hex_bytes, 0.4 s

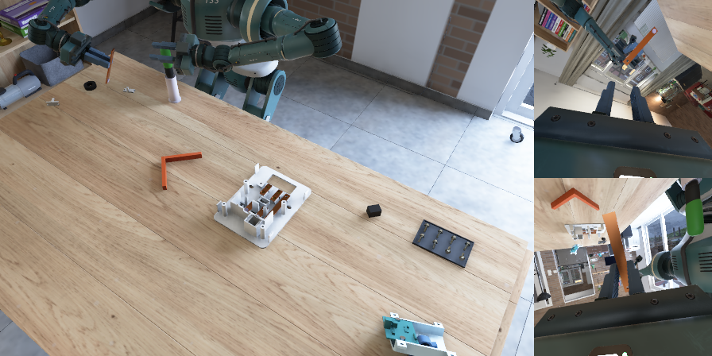R -496 752 1152, 90 40 -16, 15 5 99, 15. L -330 696 1122, -99 -1 17, -15 50 -85, 28. Base. Camera 1027, 0 75 66, 100 0 0

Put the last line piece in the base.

4A979EA0F77F4E4C59FF77FD7FD80B800800800BF5800800800
